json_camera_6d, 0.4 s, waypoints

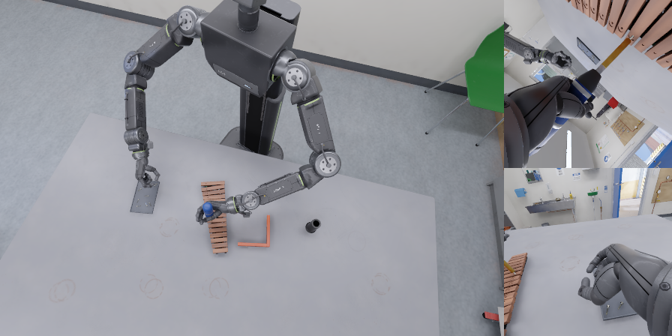R -395 62 1086, 60 63 49, -50 77 -39, 3, tips 14 28 90, 15 52 92, 6 36 62, -8 33 55, -18 33 50. L -183 201 970, -65 73 -23, 73 51 -44, 0, tips 14 -47 101, 18 -60 104, 4 -35 103, -10 -49 102, -23 -51 92. Base. Camera 1137, 5 -40 -92
{"right": {"position": [-0.395, 0.062, 1.086], "rotation": [0.624, 0.010, -0.782, -0.499, 0.775, -0.388], "gripper": 0.003, "thumb": [0.014, 0.028, 0.090], "index": [0.015, 0.052, 0.092], "middle": [0.006, 0.036, 0.062], "ring": [-0.008, 0.033, 0.055], "little": [-0.018, 0.033, 0.050]}, "left": {"position": [-0.183, 0.201, 0.970], "rotation": [0.207, 0.453, 0.867, 0.734, 0.514, -0.444], "gripper": 0.000, "thumb": [0.014, -0.047, 0.101], "index": [0.018, -0.060, 0.104], "middle": [0.004, -0.035, 0.103], "ring": [-0.010, -0.049, 0.102], "little": [-0.023, -0.051, 0.092]}, "base": [0.000, 0.000, 0.000]}

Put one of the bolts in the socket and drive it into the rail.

{"right": {"position": [-0.395, 0.062, 1.086], "rotation": [0.624, 0.009, -0.782, -0.499, 0.775, -0.389], "gripper": 0.003, "thumb": [0.014, 0.028, 0.090], "index": [0.015, 0.052, 0.092], "middle": [0.006, 0.036, 0.061], "ring": [-0.009, 0.034, 0.055], "little": [-0.018, 0.033, 0.050]}, "left": {"position": [-0.184, 0.202, 0.973], "rotation": [0.208, 0.451, 0.868, 0.734, 0.514, -0.443], "gripper": 0.000, "thumb": [0.013, -0.060, 0.095], "index": [0.018, -0.056, 0.104], "middle": [0.004, -0.029, 0.099], "ring": [-0.010, -0.049, 0.102], "little": [-0.023, -0.052, 0.092]}, "base": [0.000, 0.000, 0.000]}
